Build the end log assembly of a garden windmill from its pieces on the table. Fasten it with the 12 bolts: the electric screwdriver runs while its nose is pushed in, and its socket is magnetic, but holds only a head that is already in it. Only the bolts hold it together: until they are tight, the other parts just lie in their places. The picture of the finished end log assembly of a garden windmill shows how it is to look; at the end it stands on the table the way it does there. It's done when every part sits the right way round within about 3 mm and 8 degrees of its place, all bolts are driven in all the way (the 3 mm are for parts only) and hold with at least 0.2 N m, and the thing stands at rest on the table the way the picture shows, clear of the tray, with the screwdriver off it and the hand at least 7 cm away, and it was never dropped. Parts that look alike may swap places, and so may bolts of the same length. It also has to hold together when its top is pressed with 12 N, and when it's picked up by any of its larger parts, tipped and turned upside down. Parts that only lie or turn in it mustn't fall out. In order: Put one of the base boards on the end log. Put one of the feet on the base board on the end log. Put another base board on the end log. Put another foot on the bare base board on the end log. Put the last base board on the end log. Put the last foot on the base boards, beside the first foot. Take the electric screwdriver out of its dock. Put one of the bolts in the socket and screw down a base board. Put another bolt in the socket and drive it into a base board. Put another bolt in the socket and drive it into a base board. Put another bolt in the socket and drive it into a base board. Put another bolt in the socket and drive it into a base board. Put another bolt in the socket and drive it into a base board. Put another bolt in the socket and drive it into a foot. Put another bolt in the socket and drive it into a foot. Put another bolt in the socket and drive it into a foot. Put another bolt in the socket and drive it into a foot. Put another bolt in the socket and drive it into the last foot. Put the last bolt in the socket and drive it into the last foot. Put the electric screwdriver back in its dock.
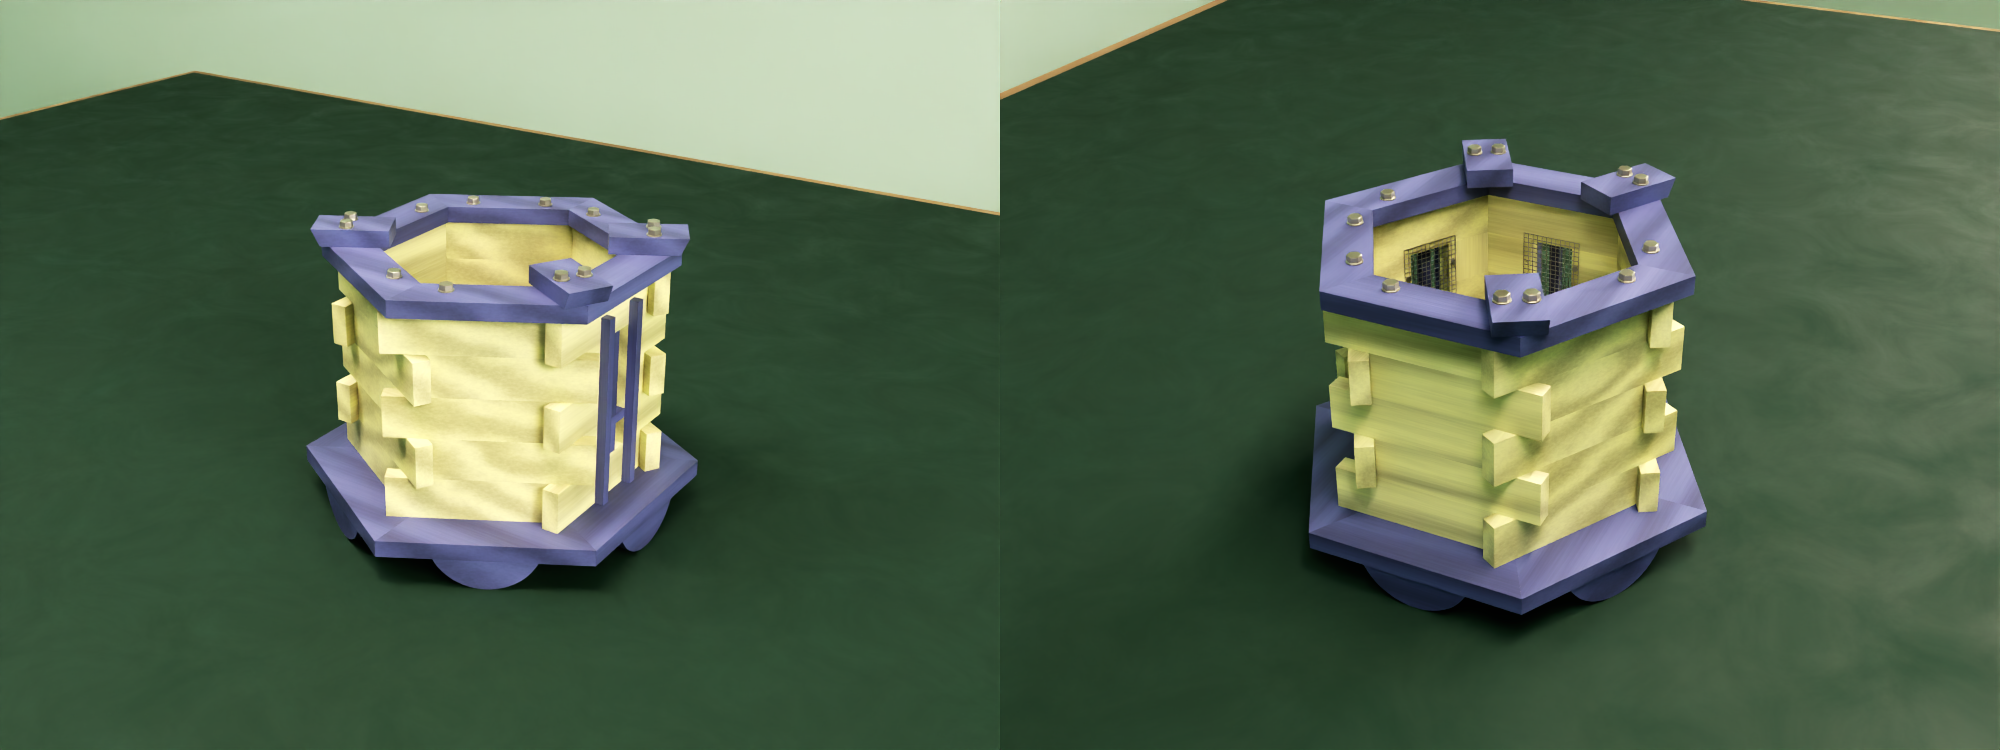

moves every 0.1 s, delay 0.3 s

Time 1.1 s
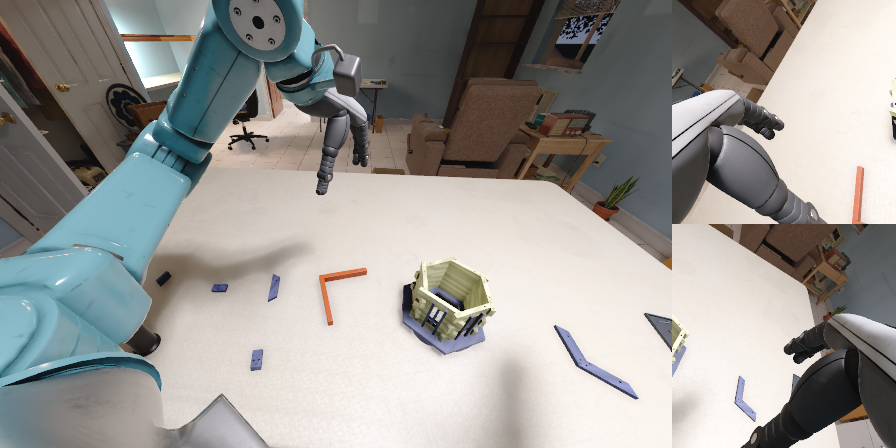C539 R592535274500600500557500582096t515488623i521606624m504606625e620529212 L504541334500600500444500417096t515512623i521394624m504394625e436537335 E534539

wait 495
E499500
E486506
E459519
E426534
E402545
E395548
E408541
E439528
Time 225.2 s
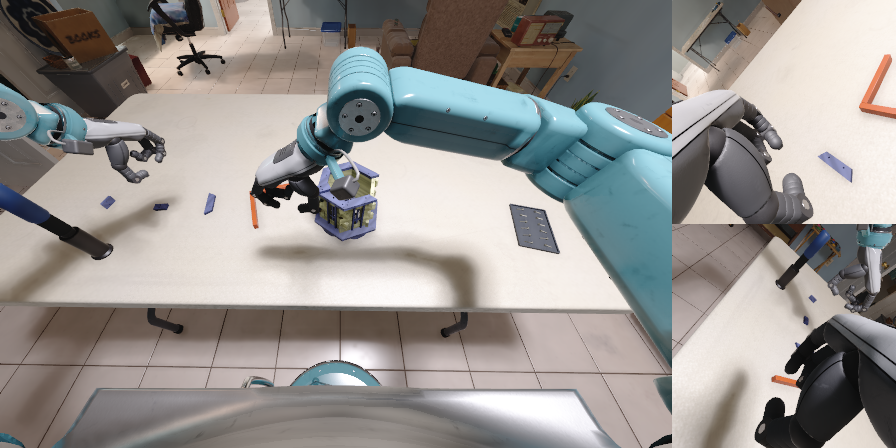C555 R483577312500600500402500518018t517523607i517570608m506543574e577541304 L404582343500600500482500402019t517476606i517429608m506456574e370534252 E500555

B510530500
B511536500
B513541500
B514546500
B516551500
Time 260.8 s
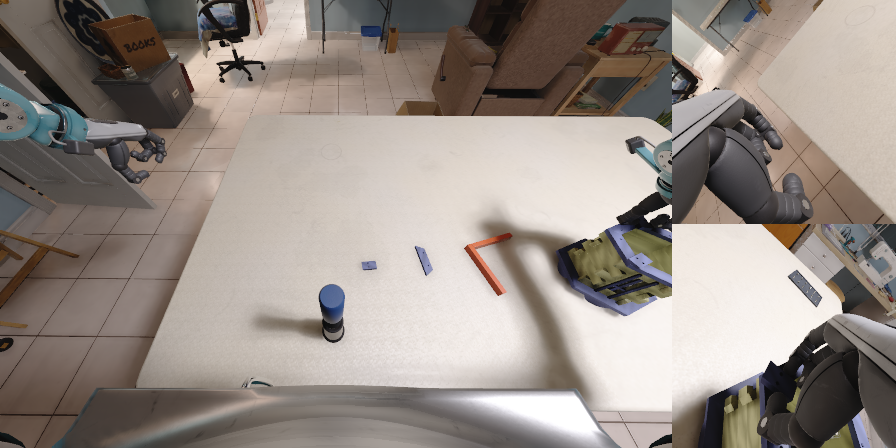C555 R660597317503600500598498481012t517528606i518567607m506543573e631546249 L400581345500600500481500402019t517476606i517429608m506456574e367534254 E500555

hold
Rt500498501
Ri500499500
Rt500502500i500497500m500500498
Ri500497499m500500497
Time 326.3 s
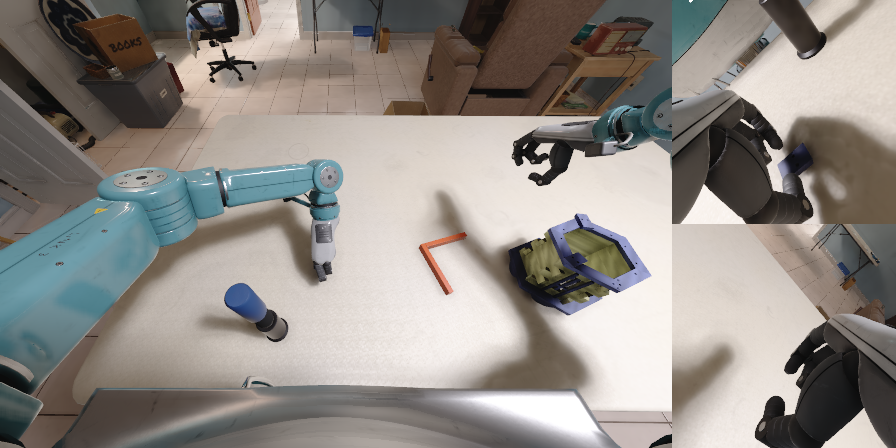C555 R599584341500600499484501599017t517525607i517570608m506544574e622568256 L490630309500600500491500600019t517476606i517429608m506456574e433563301 E500555

L500504500e502498501
L500504501
hold
L500501500
hold
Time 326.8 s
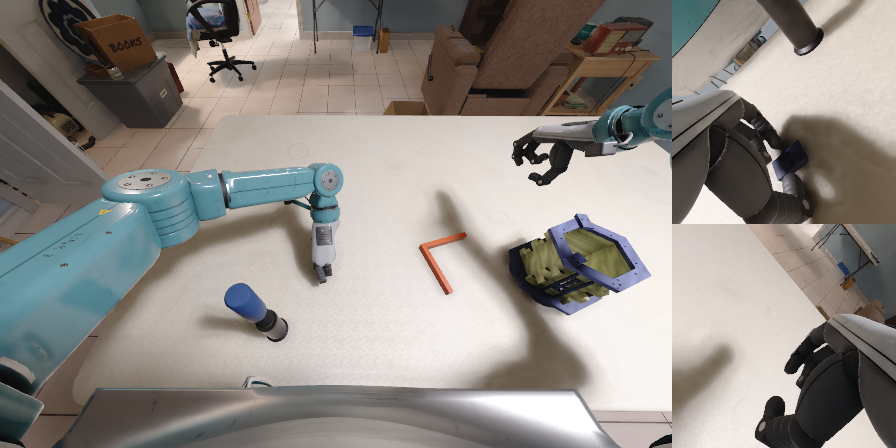C555 R599584341500600499484501599017t517525607i517570608m506544574e621568256 L490632309500600500491500600019t517476606i517429608m506456574e434563301 E500555

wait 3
L500501500
hold
L500501500
L500501500t500496500i500504500
Lt500495500i500505500
Lt500497500i500502500
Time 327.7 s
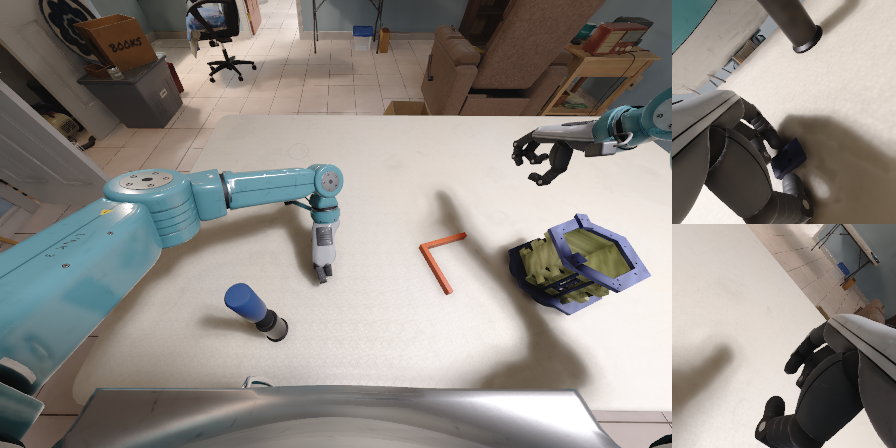C555 R599584341500600499484501599017t517525607i517570608m506544574e621568256 L490632309500600500491500600019t517476606i517429608m506456574e434563300 E500555

Li500501500m500500499
Lt500499499i500501499m500500497
hold
Lt500498499i500502499m500500497
L500501500i500502500m500500497
Lm500500497
Lt500499500m500500497
Lt500499500i500501500
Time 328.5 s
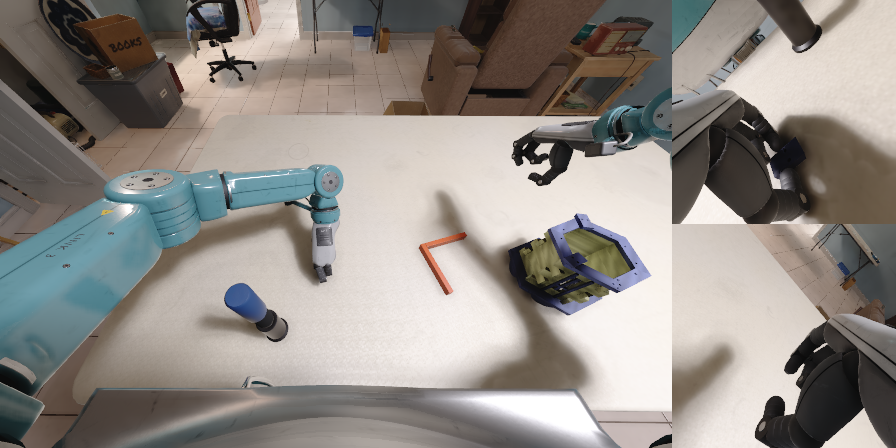C555 R599584341500600499484501599017t517525607i517570608m506544574e621568256 L490633309500600500491500600011t517471605i518435606m507456570e434563300 E500555

Li500502500
Lt501499500m500500499
Lt501499500
L500501500t500498500i500502500
Lt500498500
hold
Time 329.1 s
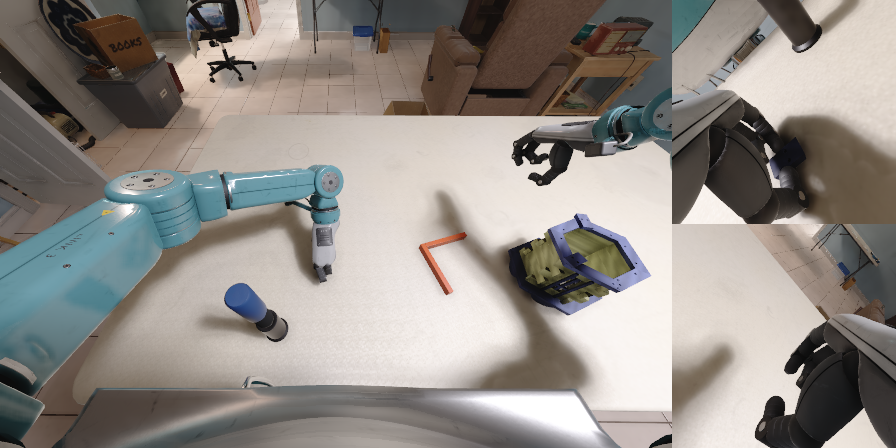C555 R599584341500600499484501599017t517525607i517570608m506544574e621568256 L490633309500600500491500600008t518470605i518436607m507456567e434563300 E500555

hold
Lt500498500i500502500
hold
hold
hold
hold
Lt500498499
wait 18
L500500500
L500497500
L500490501500499500500
L501483502i501503499
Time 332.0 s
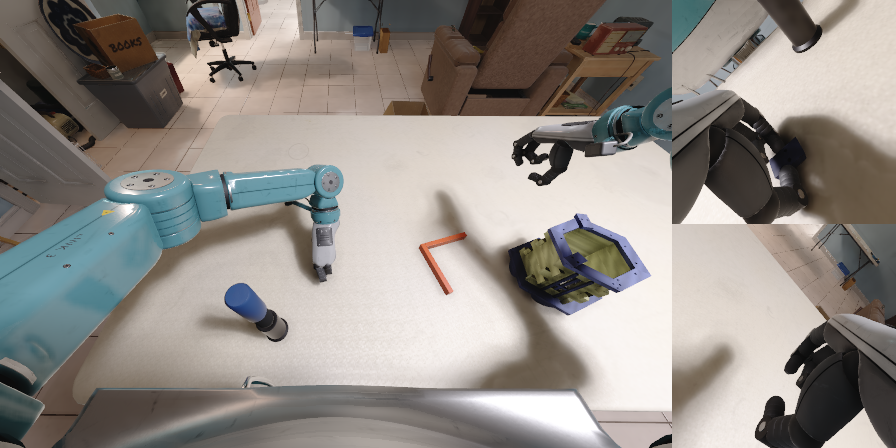C555 R599584341500600499484501599017t517525607i517570608m506544574e621568256 L490633309500600500491500600007t517469606i518437607m507456566e434563300 E500555

L504477503500495500500
L508472504500490500500
L514466507500485500500t500498499
L519461511500480500500e499481505
L523457514499476500500
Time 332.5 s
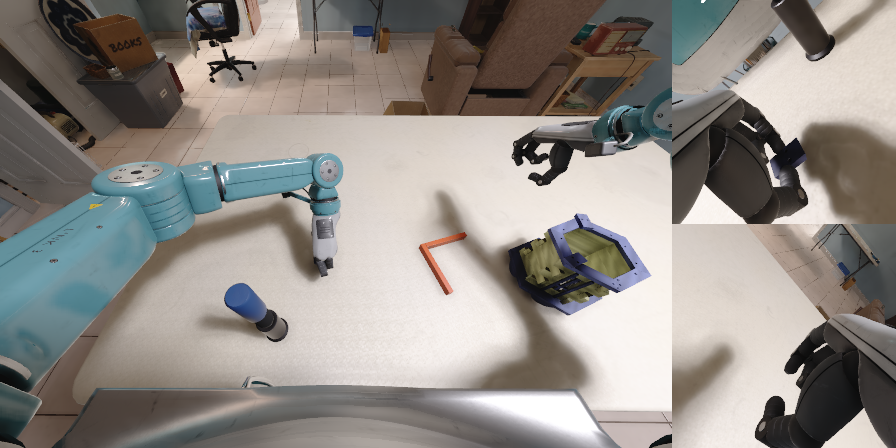C555 R599584341500600499484501599017t517525607i517570608m506544574e621568256 L491625310500600500486500599007t517469606i518437607m507456566e433561301 E500555

L525457514499474500500
L526458514500473500500
L526458514500473500500e501477504
L528462515500473499500
L531470516500473500500
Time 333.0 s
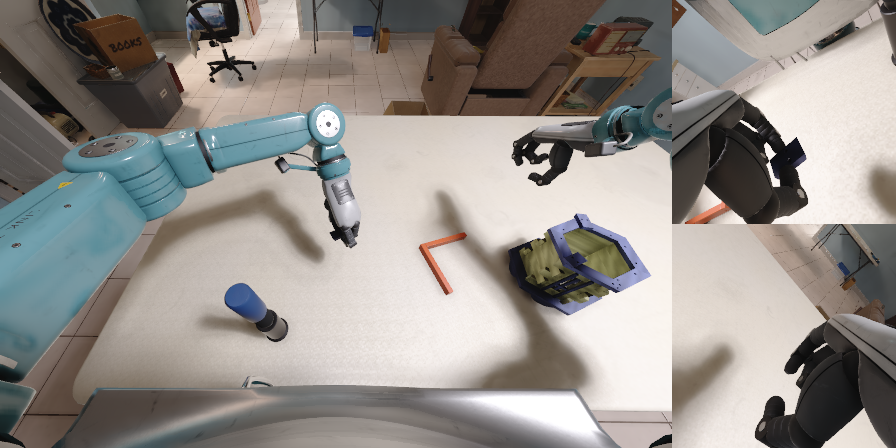C555 R599584341500600499484501599017t517525607i517570608m506544574e621568256 L502603316500600500448500585007t517468606i518437607m507456566e432552304 E500555

L536479519500472500500
L540487522500472499500
L539493522501475499500t500498500e526490499
L535497521501478500500
L528499516501483500500
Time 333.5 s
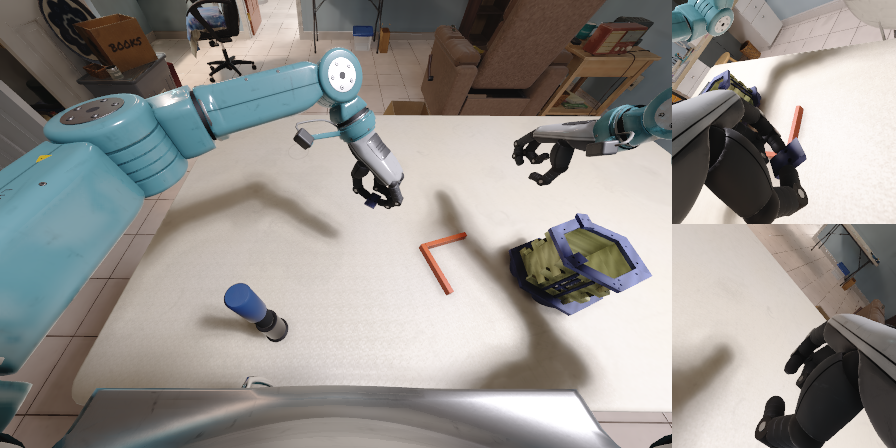C555 R600584341500600499484501599017t517525607i517570608m506544574e622567256 L521586326500600499410500545007t517468606i518437607m507456566e440541305 E500555

L520501511501488499500
L511501507501493499500
hold
Lt500497499
L500500500500500500500
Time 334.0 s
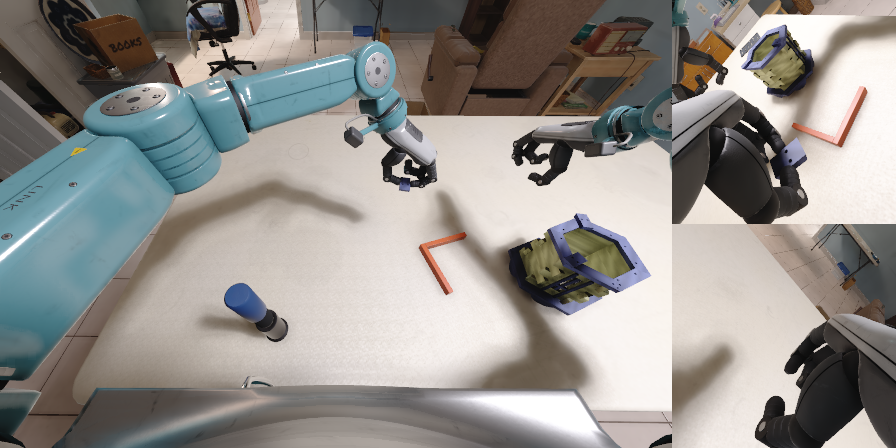C556 R601584341500600499484501599017t517525607i517570608m506544574e623567256 L536585334500600500402500518007t517469606i518437607m507456566e452538304 E500555

hold
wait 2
B498496500
B494489500
B489480500
B485471500
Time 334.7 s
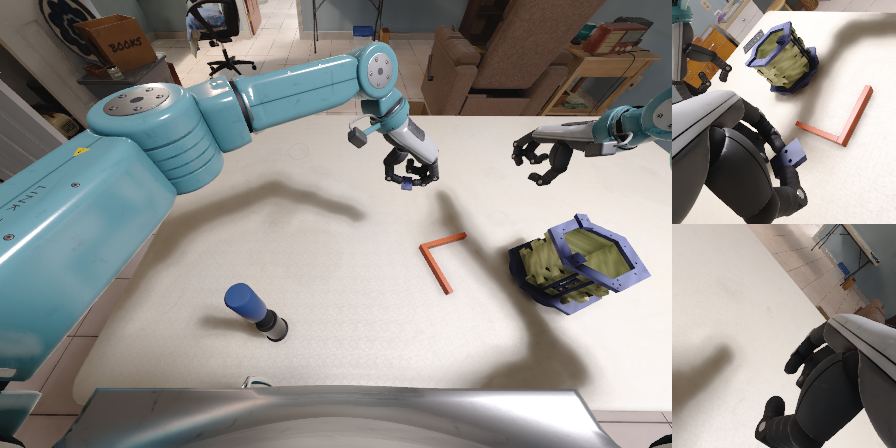C555 R599584341500600499484501599017t517525607i517570608m506544574e622568255 L535585334500600500402500518007t517469606i518437607m507456566e452538304 E500555

B481464500
Lt501497499 B478457499
B475452499
B472447500
B470444500
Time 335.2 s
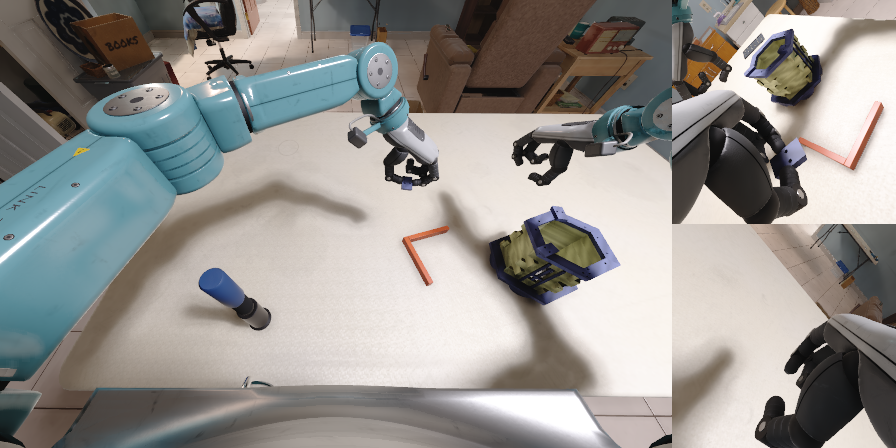C554 R603582340500600499484501599017t517525607i517570608m506544574e629566254 L539584333500600500402500517007t517469606i518437607m507456566e458536301 E500555

B470442500
B470442499
B470442499
B470444500
B472447500
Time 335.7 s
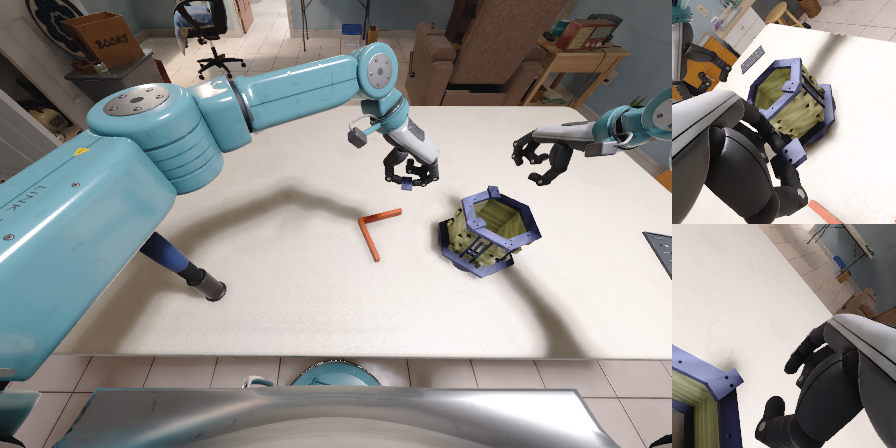C555 R607582339500600499484501599017t517525607i517570608m506544574e633565252 L542583332500600500401500517007t518468606i518437607m507456566e462536299 E500555

B474451499
B477456499
B481463500
B485470500
B489478500
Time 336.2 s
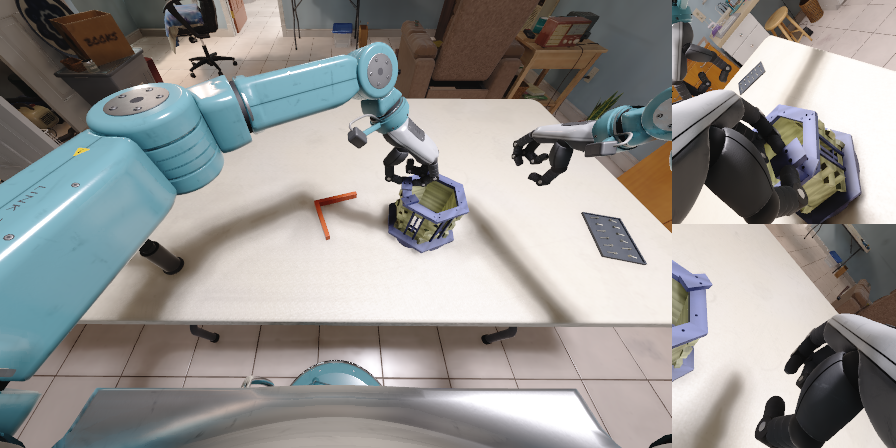C555 R605584338500600499485501599017t517525607i517570608m506544574e628567251 L540585331500600500402500518007t518468606i518437607m507456566e458538300 E500555

B493487500
B497495500
hold
hold
hold
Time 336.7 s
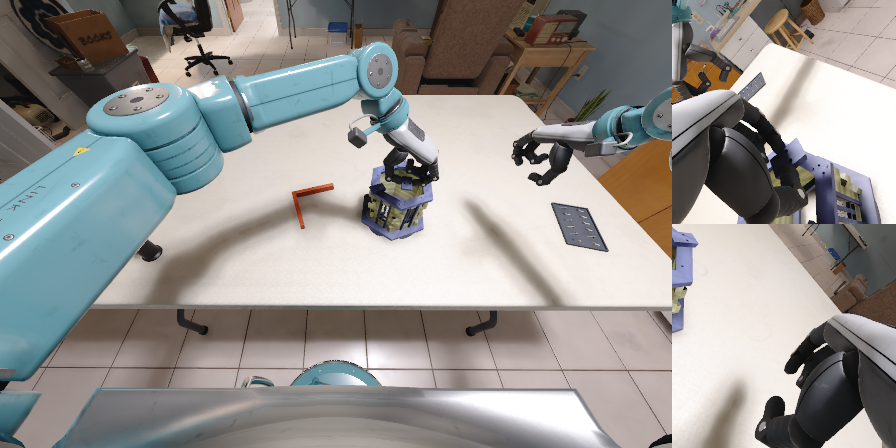C555 R602583341500600499484501599017t517525607i517570608m506544574e624566256 L538584334500600500402500517007t518468606i518437607m507456566e454537304 E500555

hold
hold
hold
hold
hold
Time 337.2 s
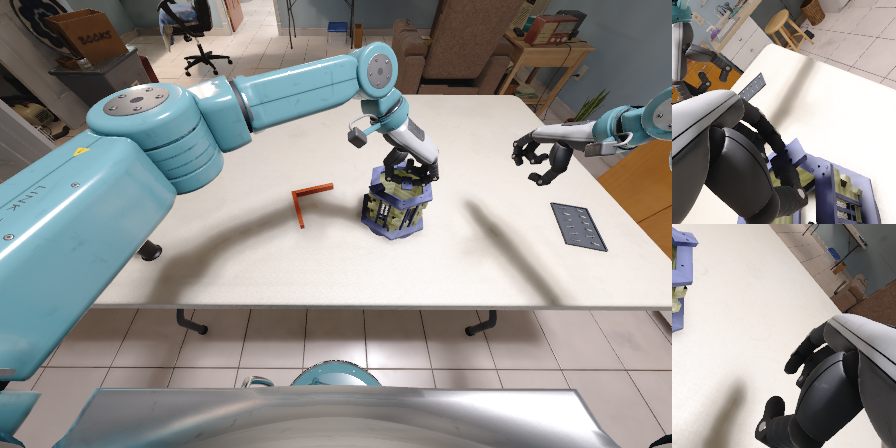C555 R602582341500600499484501599017t517525607i517570608m506544574e624566256 L537584334500600500402500517007t518468606i518437607m507456566e454537304 E500555

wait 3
L500502500
L500506500
L501511500
L501516500i500502500
L501519499
L501518499
L501514500i500503499
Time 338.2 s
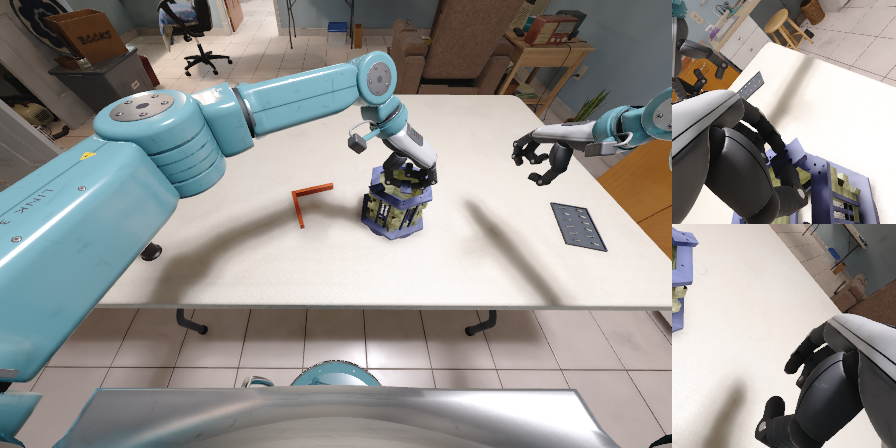C555 R602582341500600499484501599017t517525607i517570608m506544574e624566256 L538587334500600500402500517007t518468606i518437607m507456566e454538304 E500555

L500510500
L500506500
hold
L500500500
hold
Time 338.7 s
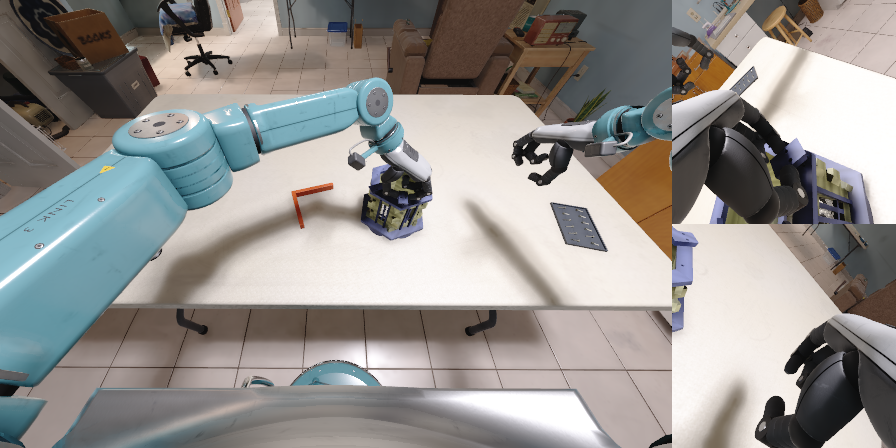C555 R602582341500600499484501599017t517525607i517570608m506544574e624566256 L538595334500600500402500517007t518468606i518437608m507456566e455543303 E500555

hold
hold
hold
hold
hold
hold
Lt500497499
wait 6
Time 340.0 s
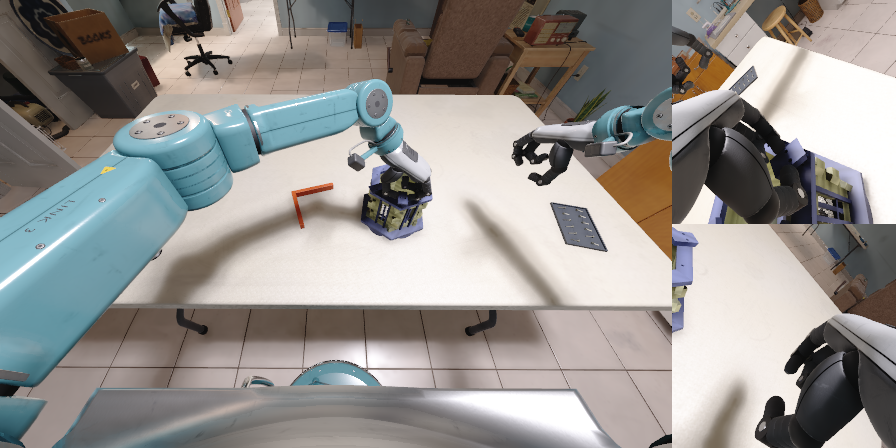C555 R602582341500600499484501599017t517525607i517570608m506544574e624566256 L538595334500600500402500517007t517468606i518437608m507456566e455543303 E500555

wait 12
Li501503498
hold
hold
hold
Li500503499
hold
hold
hold
hold
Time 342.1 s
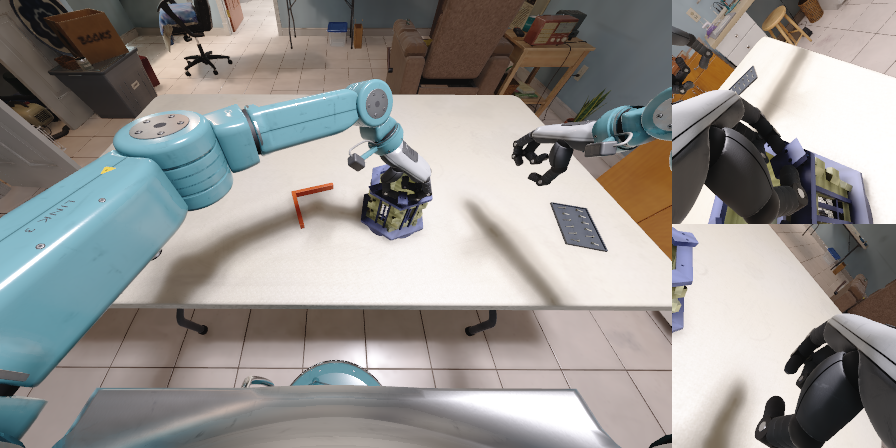C555 R602582341500600499484501599017t517525607i517570608m506544574e624566256 L538595334500600500402500517007t517468606i518437608m507456566e455543303 E500555

hold
L500502500
L500503499
L501504499499501499500
L501503500
L500502500
hold
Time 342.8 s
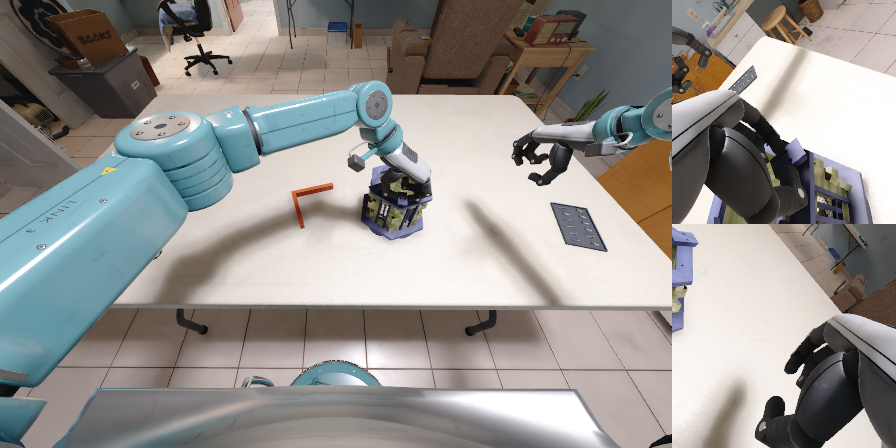C555 R602582341500600499484501599017t517525607i517570608m506544574e624566256 L538596334500600500402500518007t517468606i518437608m507456566e455544303 E500555

hold
hold
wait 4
Lt499498499
hold
hold
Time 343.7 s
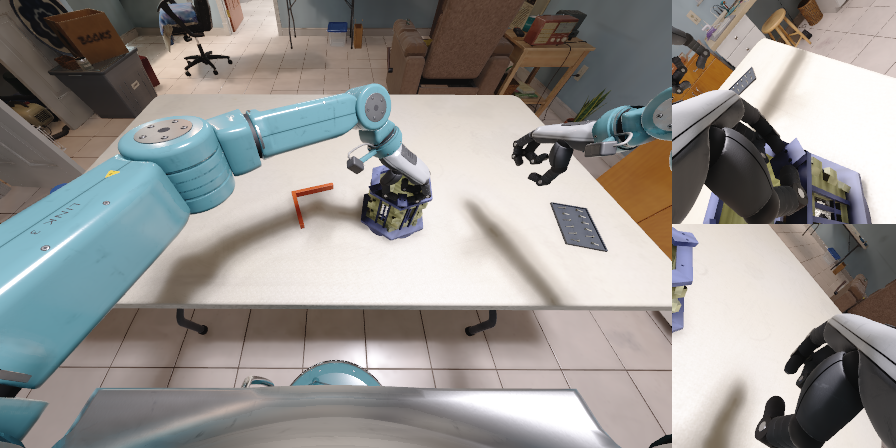C555 R602582341500600499484501599017t517525607i517570608m506544574e624566256 L538597334501600499402501518007t517468606i518437608m507456566e455545303 E500555

hold
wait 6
Lt501497499
hold
hold
hold
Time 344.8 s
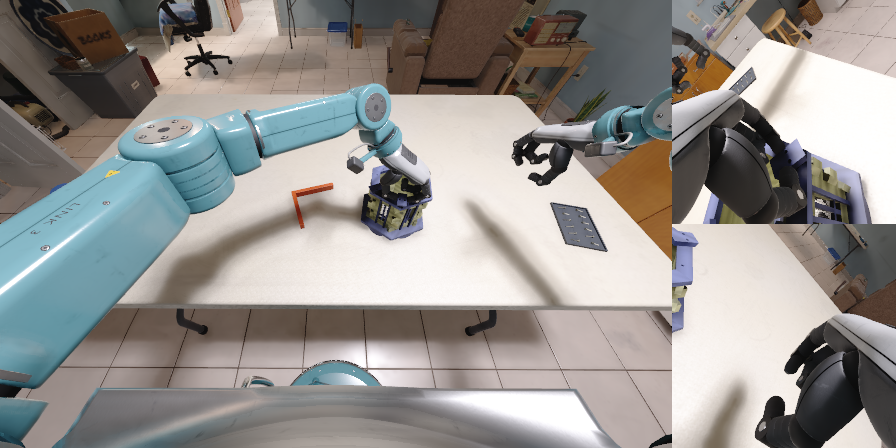C555 R602582341500600499484501599017t517525607i517570608m506544574e624566256 L538597334501600499402501518007t516469606i518437608m507456566e455545303 E500555

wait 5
L500500499
L500500499500499500500
hold
L499501500
L500502500
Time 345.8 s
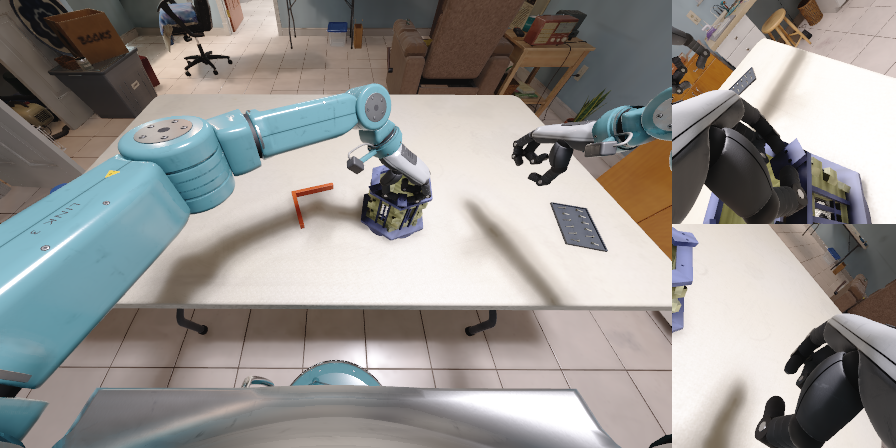C555 R602582341500600499484501599017t517525607i517570608m506544574e624566256 L538597334501600499402501518007t517468606i518437608m507456566e455545303 E500555

L500503500
hold
L500502500
hold
hold
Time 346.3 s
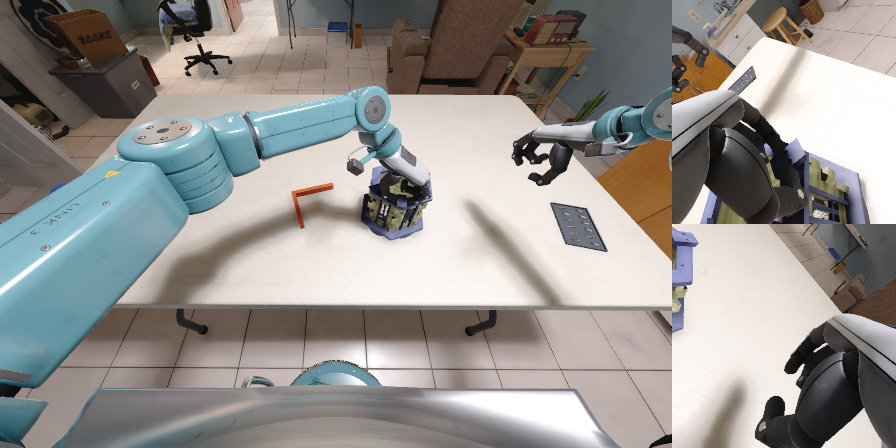C555 R602582341500600499484501599017t517525607i517570608m506544574e624566256 L538597334501600499402501517007t517468606i518437608m507456566e454545303 E500555

hold
hold
hold
hold
hold
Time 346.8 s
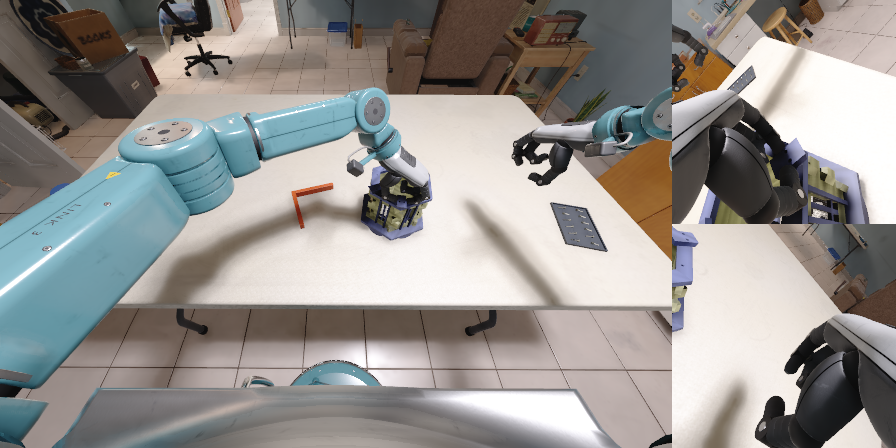C555 R602582341500600499484501599017t517525607i517570608m506544574e624566256 L538598334501600499402501517007t517468606i518437608m507456566e454545303 E500555

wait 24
Lt500498499
Lt500499500i500501500
Lt500501500i500499500
hold
Lt500503500i500497500
Lt500504500i500496500m500500503
Lm500501505
Lm500500506
Lt500503500i499498500m500500505
Lt500503500i499497500
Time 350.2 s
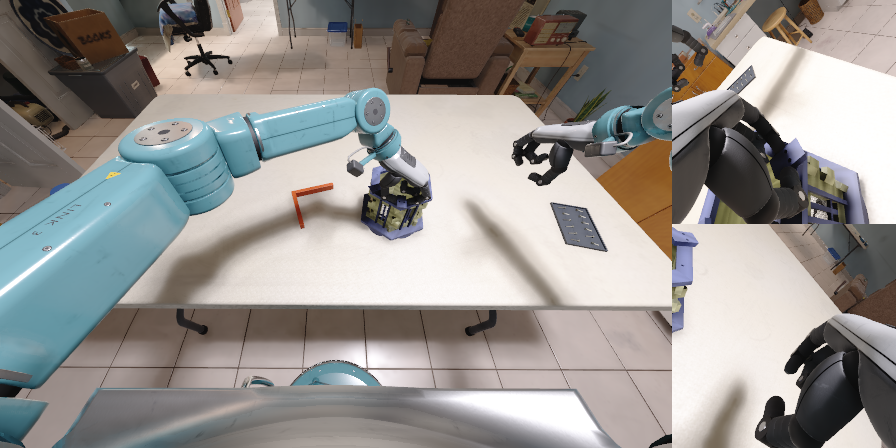C555 R602582341500600499484501599017t517525607i517570608m506544574e624566256 L538598334501600499402501517010t517471606i518435608m507456567e454545303 E500555

Li499498500
hold
hold
hold
hold
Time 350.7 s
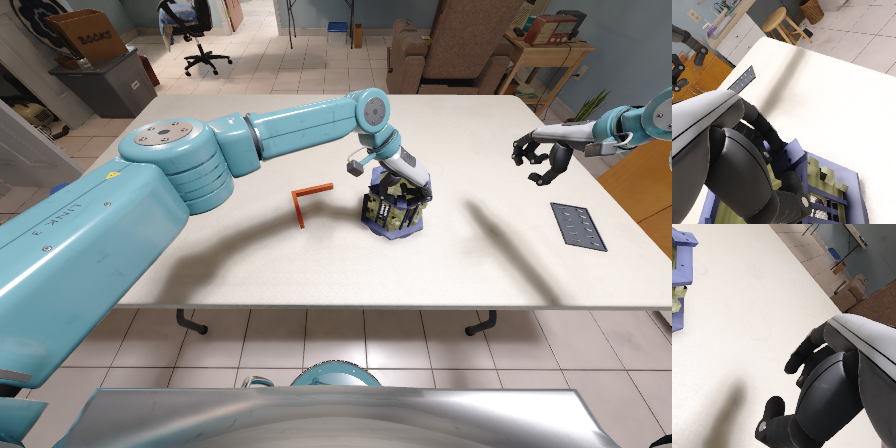C555 R602582341500600499484501599017t517525607i517570608m506544574e624566256 L538598334501600499402501517016t517475606i517431608m507456574e454545303 E500555

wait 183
L500497500
L500493500
L500487501
L500483501
L501483500e500487501
L501486499
L500491499
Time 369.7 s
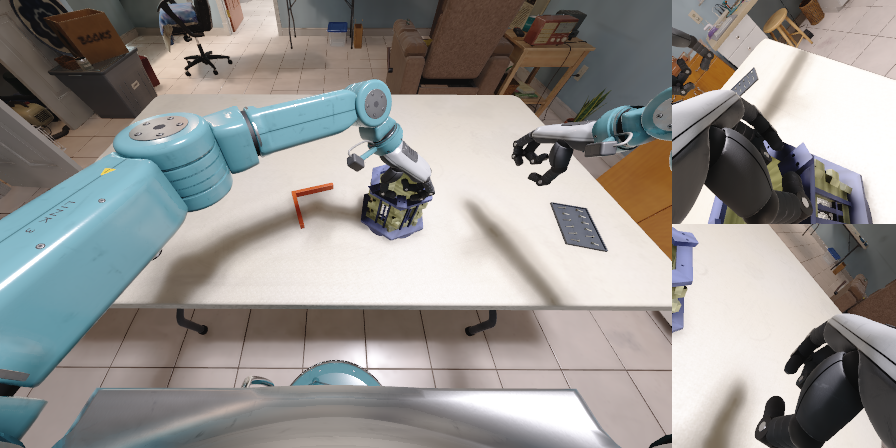C555 R602582341500600499484501599017t517525607i517570608m506544574e624566256 L538594334501600499402501517016t517475606i517431608m507456574e454544303 E500555

hold
hold
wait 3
Le502509499
Le503518498
Le505522497
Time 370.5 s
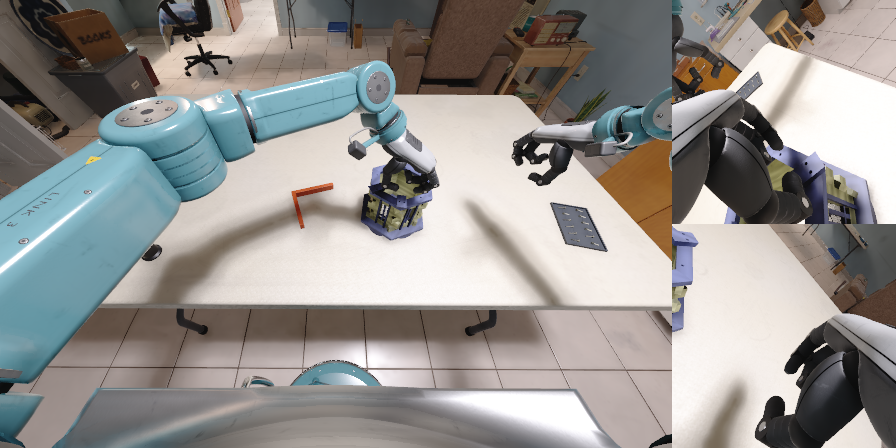C555 R602582341500600499484501599017t517525607i517570608m506544574e624566256 L538589334501600499402501517016t517475606i517431608m507456574e454540304 E500555

Le506522496
Le508522495
Le509521494
Le510520493
L501500500e512518493
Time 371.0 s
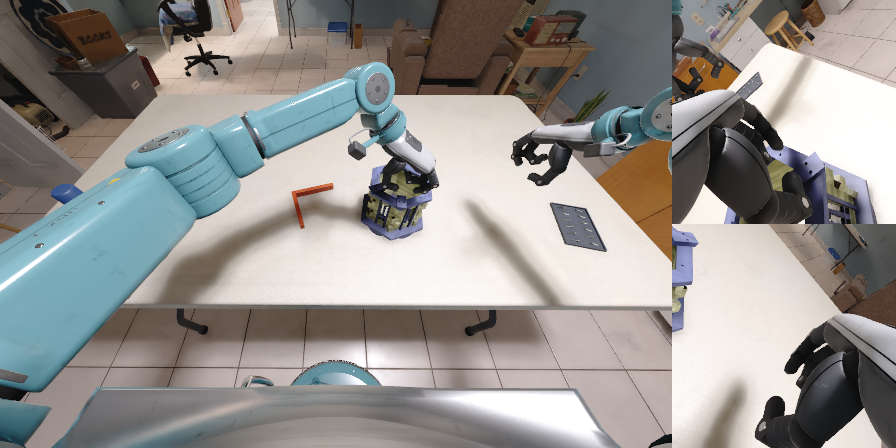C555 R602585342500600499483501599017t517525607i517570608m506544574e624568257 L537591334501600499401501517017t517475606i517431608m507456574e456553301 E500555

Le512516492
hold
L500500500
hold
hold
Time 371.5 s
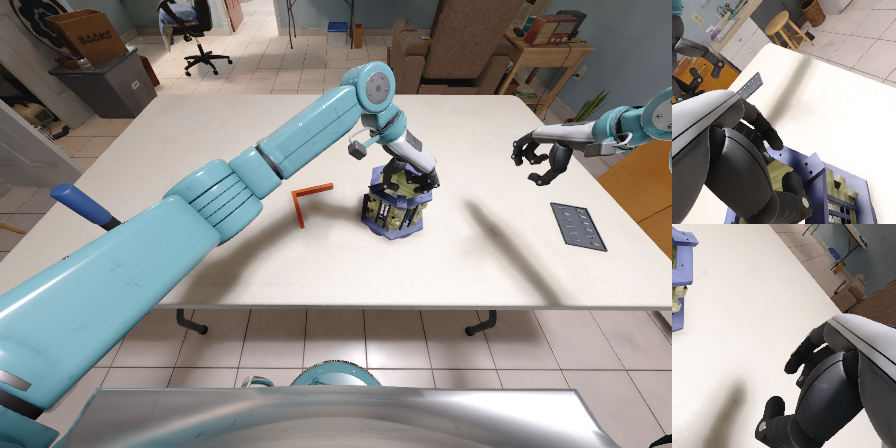C555 R602583341500600499484501599017t517525607i517570608m506544574e624566256 L538589334501600499402502517017t517475606i517431608m507456574e461558299 E500555

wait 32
L496498500499499500500
L491496500497497500500e490499504
L481492499494494501500e478496507
L470488498491491501500e466494509
L460484497487488500500e457494508
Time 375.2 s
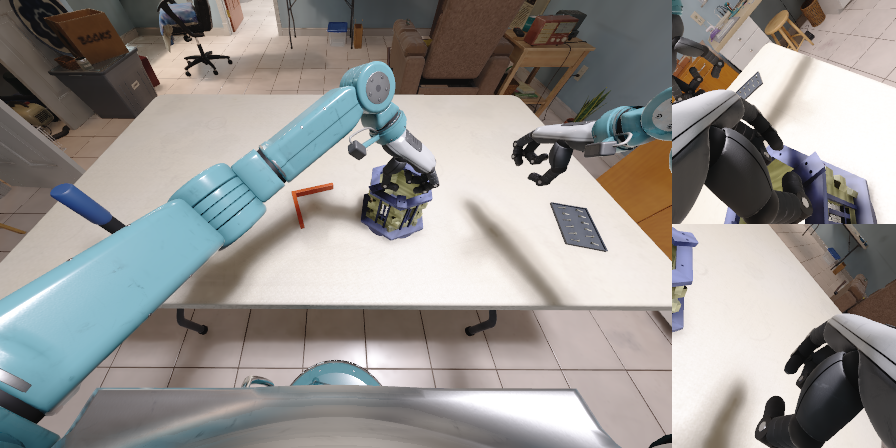C555 R602583341500600499484501599017t517525607i517570608m506544574e624566256 L537589334501600498401501516017t517475606i517431608m507456574e459559299 E500555

L454482496484486500500
L450480496483485500500
L448480496483484499500e453504497
L447479496483484498500
L448480496483484497500
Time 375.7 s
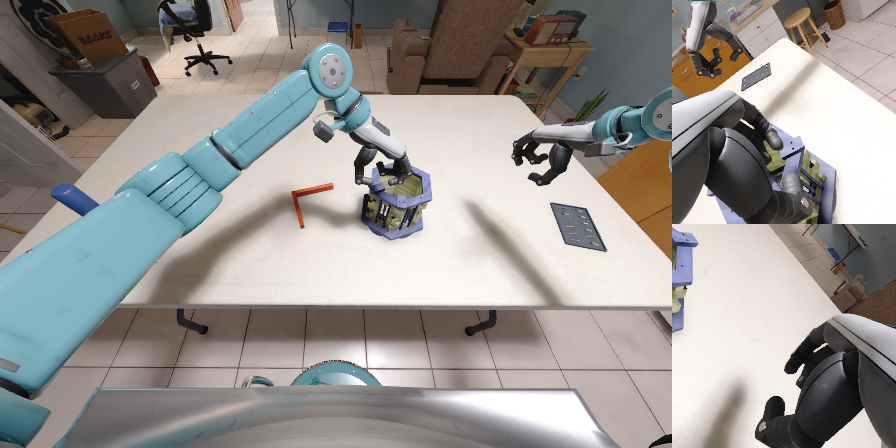C555 R602583341500600499484501599017t517525607i517570608m506544574e624566256 L518581331503597478400502496017t517475606i517431608m507456574e438558302 E500555

L448480496484484496500
L447480495484484495500
L447480494484484494500
L448481494485485493500
L449484494485485492500
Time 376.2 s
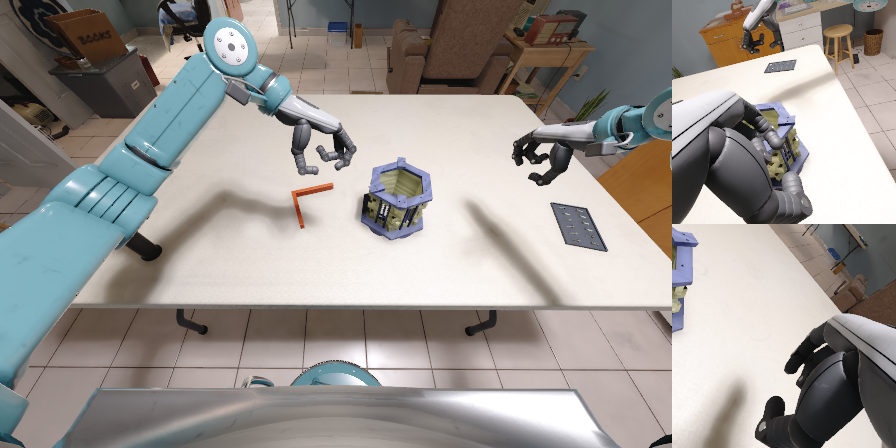C555 R602582341500600499484501599017t517525607i517570608m506544574e624566256 L491569328519587454406502466017t517475606i517431608m507456574e414560296 E500555

L448488493485485492500
L446492492486484491500
L444496492487484490500
L443499493488485489500
L443501493489485488500
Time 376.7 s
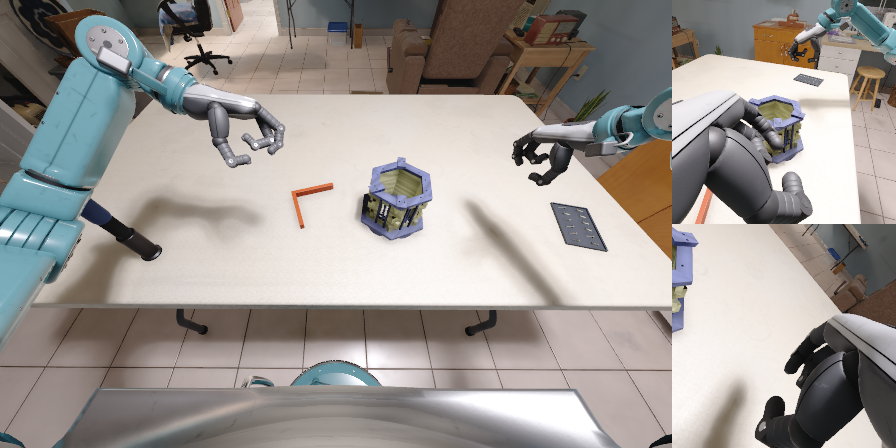C555 R602582341500600499484501599017t517525607i517570608m506544574e624566256 L464560324545567442420501440017t517475606i517431608m507456574e392564280 E500555

L443502493489485488500
L444502493489484487500
L445502492491484487500
L445503492492485486500
L444504492492485486500
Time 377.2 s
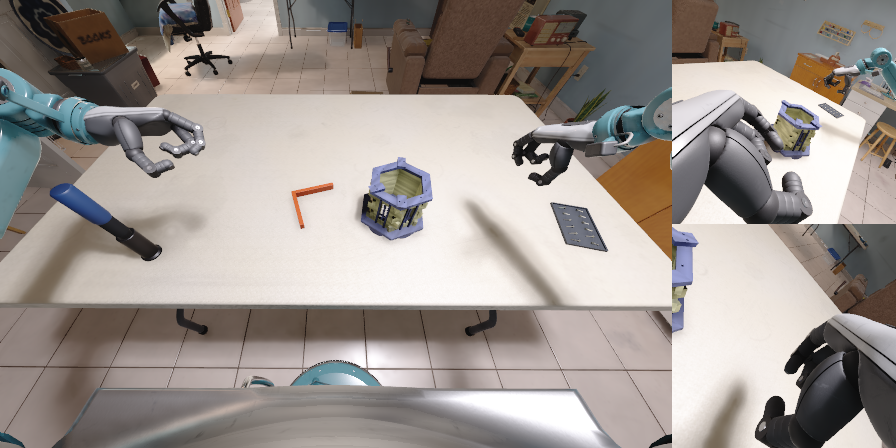C555 R602582341500600499484501599017t517525607i517570608m506544574e624566256 L435559320574542448442501419017t517475606i517431608m507456574e377565257 E500555

L444504492493485485500e498509473
L449503492495486486500e505519481
L455504492496488487500e507520487
L466503494496491490500
L477502496497494493500
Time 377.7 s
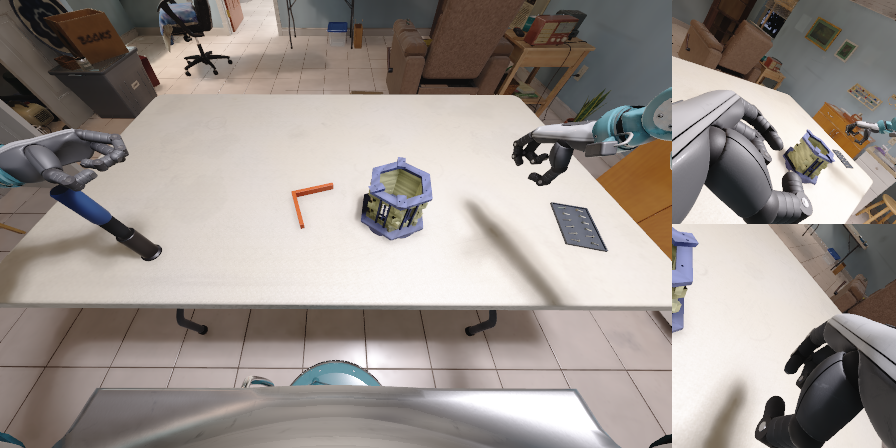C555 R602582341500600499484501599017t517525607i517570608m506544574e624566256 L406559317594514469468501405017t517475606i517431608m507456574e373567241 E500555

L488501498499497496500
hold
L500501500500500500500
hold
hold
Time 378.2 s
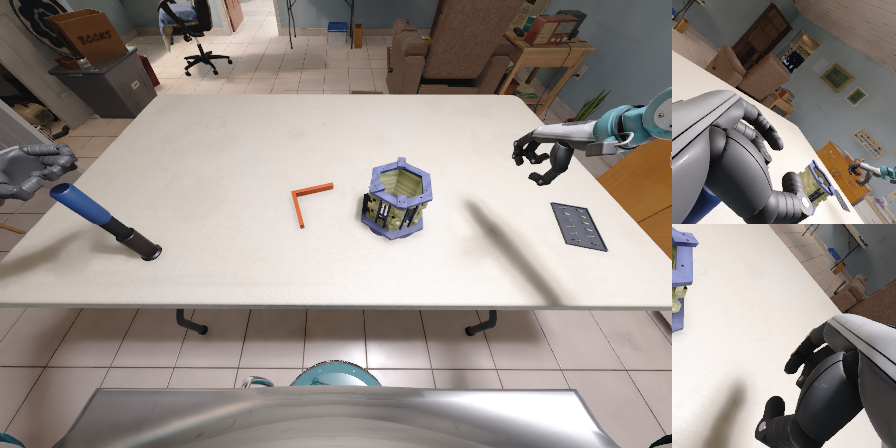C555 R602582341500600499484501599017t517525607i517570608m506544574e625566256 L392559315598500481481500402017t517475606i517431608m507456574e374570238 E500555

hold
Lt510496503i501498500m499499503
Lt534479502i502494499m499494514
Lt547460492i503491498m498484525
Lt541445478i504491497m499470530
Lt517445470i504494498m499467524
Lt502464478i503497499
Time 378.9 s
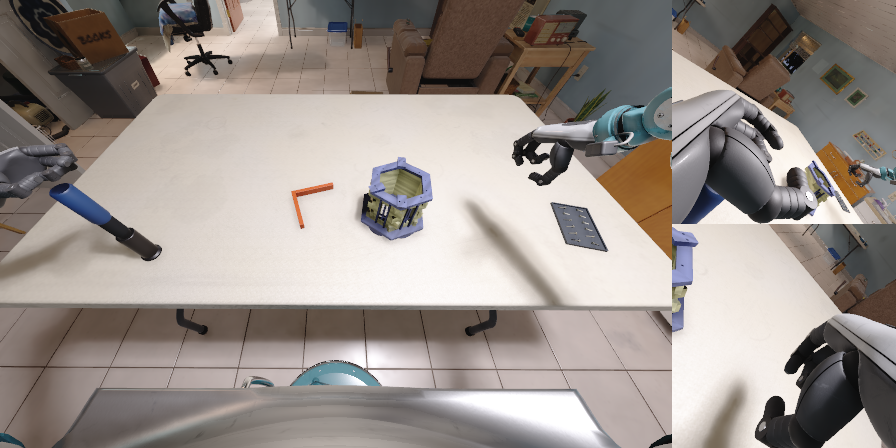C555 R602582341500600499484501599017t517525607i517570608m506544574e624566256 L392559315598500481481500402010t537466610i518427607m506454582e374570238 E500555

Lt497482487m500486505
Lt496493495
Lt497498499
Lt497499500
hold
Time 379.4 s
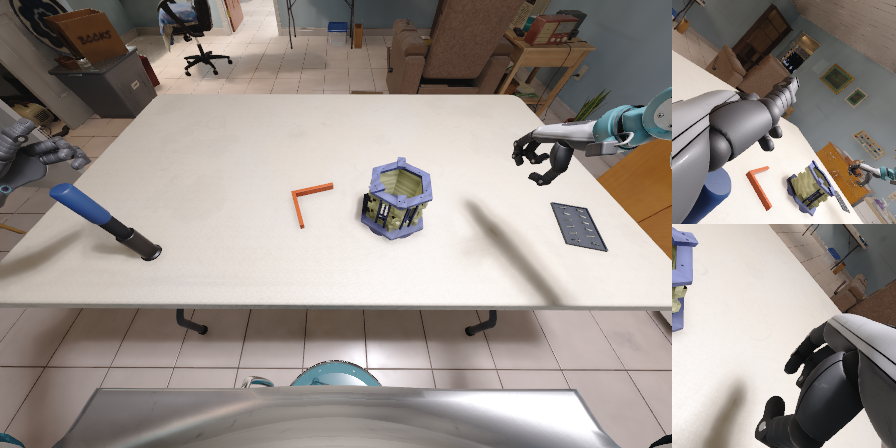C555 R602582341500600499484501599017t517525607i517570608m506544574e624566256 L392559315598500481481500402000t567406580i523420605m504418611e374570238 E500555

hold
L501501498
L502502495
L503504493
L503506492
L503509492
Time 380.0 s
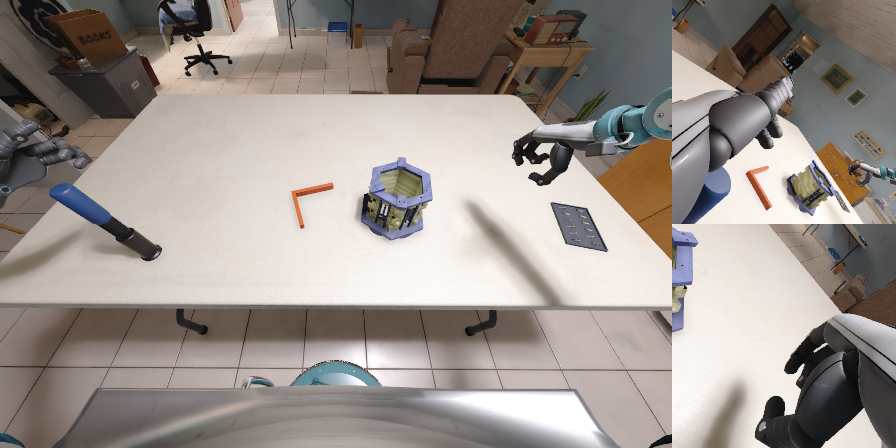C555 R602582341500600499484501599017t517525607i517570608m506544574e624566256 L393560314598500481481500402000t564405579i523420605m504417611e374571237 E500555

L503512493
L502515496
L500517499
L500518500
L500516500
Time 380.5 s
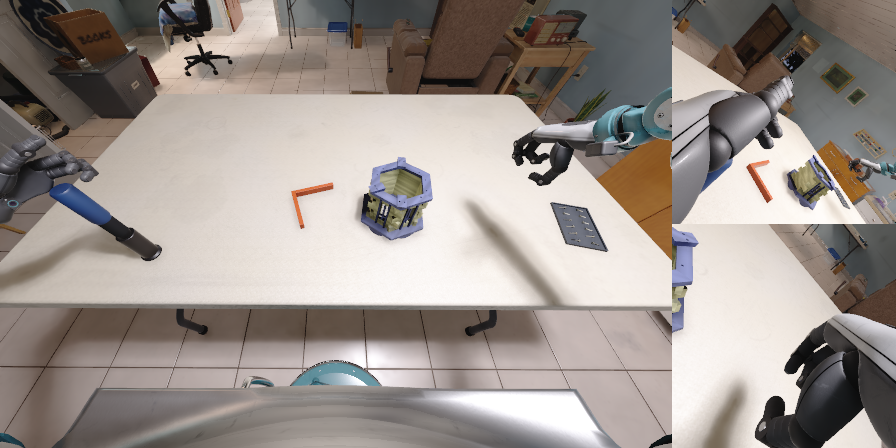C555 R602582341500600499484501599017t517525607i517570608m506544574e624566256 L394564311598500481481500402000t564405579i523420605m504417611e375573233 E500555

L500512500
L501507500
L501504500
L500501500
hold
